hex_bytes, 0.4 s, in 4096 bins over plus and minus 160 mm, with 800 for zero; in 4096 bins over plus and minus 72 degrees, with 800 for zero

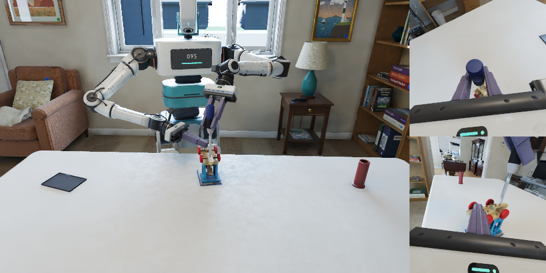R 2 513 1081, 87 20 -44, -45 0 -89, 0. L 14 383 973, -34 71 -62, -88 1 48, 30. Base. Camera 642, 0 40 91, 100 0 0

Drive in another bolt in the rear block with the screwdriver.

800800800800800800FF57DC804828800800800FF6800800800
